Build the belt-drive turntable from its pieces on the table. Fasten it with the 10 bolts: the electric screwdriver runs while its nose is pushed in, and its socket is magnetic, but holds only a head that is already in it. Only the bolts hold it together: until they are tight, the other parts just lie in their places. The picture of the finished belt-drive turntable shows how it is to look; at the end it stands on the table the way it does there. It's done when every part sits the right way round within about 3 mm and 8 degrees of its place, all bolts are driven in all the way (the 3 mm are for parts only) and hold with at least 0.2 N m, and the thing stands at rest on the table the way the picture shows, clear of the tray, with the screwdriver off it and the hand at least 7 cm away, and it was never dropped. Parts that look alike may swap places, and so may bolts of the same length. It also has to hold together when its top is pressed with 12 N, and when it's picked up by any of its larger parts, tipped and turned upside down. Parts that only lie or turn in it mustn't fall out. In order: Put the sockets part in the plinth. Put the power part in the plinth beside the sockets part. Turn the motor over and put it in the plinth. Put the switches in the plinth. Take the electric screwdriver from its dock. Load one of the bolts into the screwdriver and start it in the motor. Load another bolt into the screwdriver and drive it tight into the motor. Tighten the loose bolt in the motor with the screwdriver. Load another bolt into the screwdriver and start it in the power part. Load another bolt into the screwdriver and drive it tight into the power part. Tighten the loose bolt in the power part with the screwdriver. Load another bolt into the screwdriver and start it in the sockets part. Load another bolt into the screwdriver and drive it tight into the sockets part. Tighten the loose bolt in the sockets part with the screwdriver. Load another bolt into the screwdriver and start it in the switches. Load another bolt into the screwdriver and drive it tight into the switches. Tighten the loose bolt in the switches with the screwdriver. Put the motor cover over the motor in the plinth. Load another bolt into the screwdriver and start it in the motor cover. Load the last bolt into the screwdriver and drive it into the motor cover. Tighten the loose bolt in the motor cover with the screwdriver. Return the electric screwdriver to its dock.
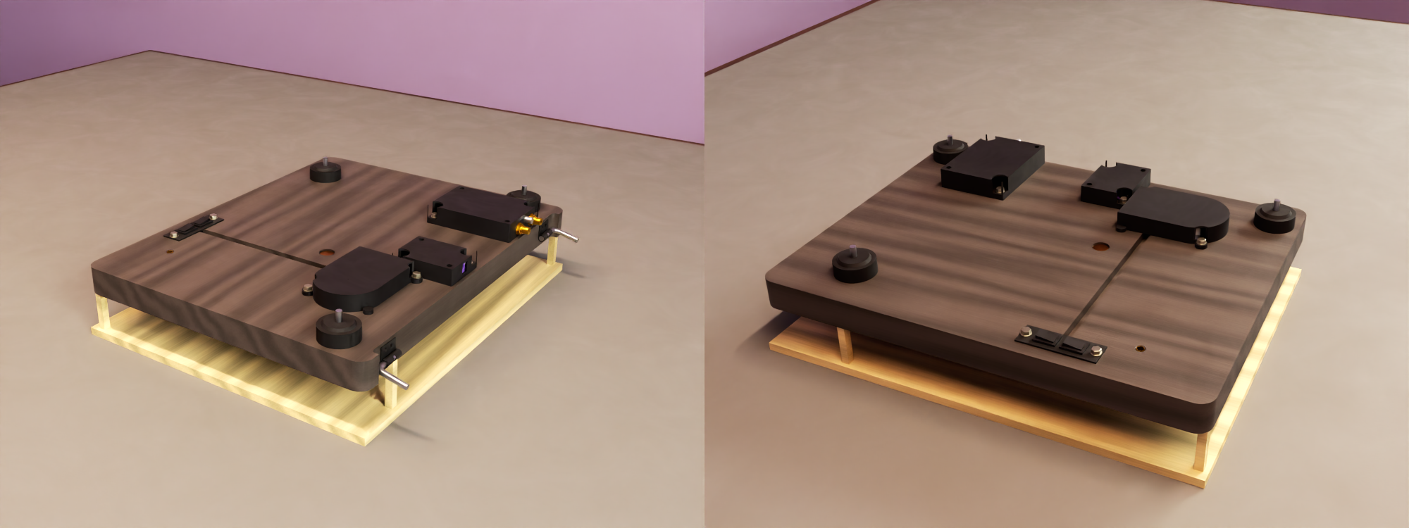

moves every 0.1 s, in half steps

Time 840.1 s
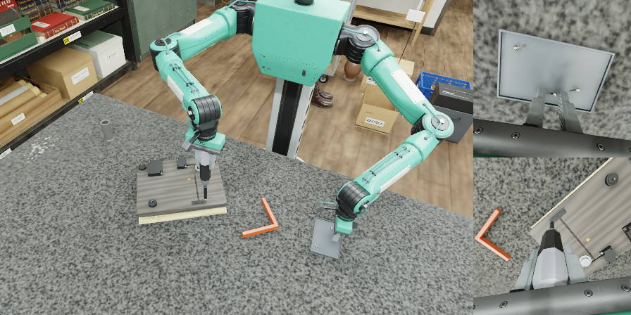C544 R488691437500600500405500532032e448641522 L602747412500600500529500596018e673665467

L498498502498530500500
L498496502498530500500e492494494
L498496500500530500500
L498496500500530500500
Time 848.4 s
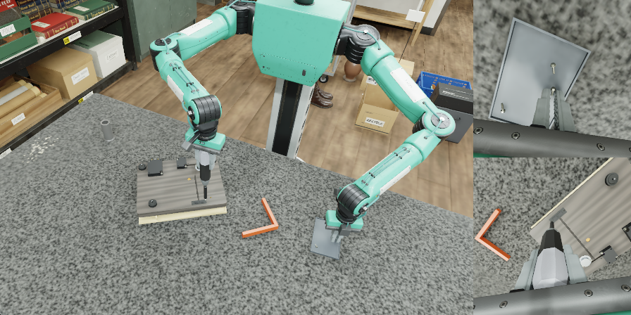C544 R488691437500600500405500532032e448641522 L602749410500600498600500492007e672662465

hold
hold
hold
hold
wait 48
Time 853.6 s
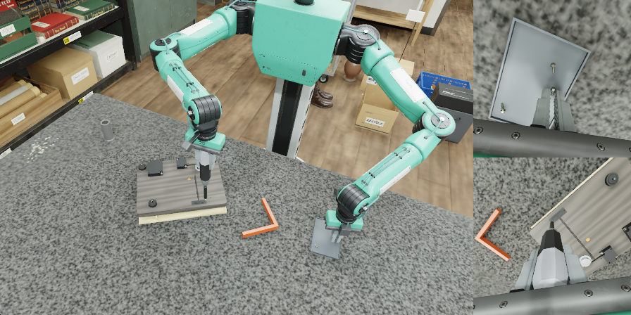C544 R488691437500600500405500532032e448641522 L602749410500600498600500492007e672662465

hold
hold
hold
hold
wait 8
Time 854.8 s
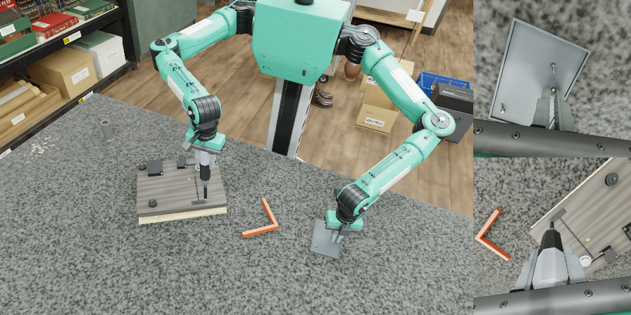C544 R488691437500600500405500532032e448641522 L602749410500600498600500492007e672662465

hold
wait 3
R500500500
R500502500
R500502500
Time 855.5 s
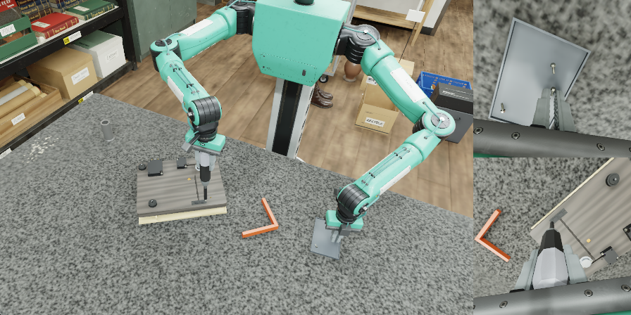C544 R488692437500600500405500532032e449641521 L602749410500600498600500492007e672662465

R498500502
R499500504
hold
R500496502
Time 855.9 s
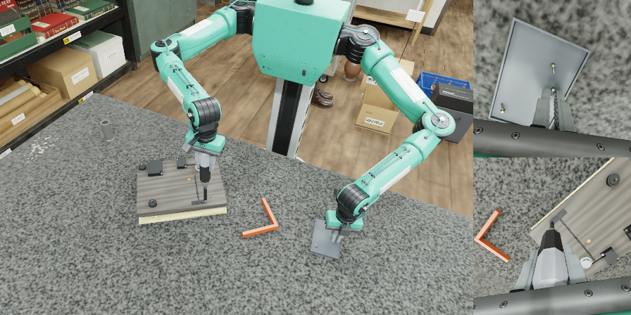C544 R488693437500600500405500532032e449641522 L602749410500600498600500492007e672662465

R500496502
R501496504
hold
R499496504
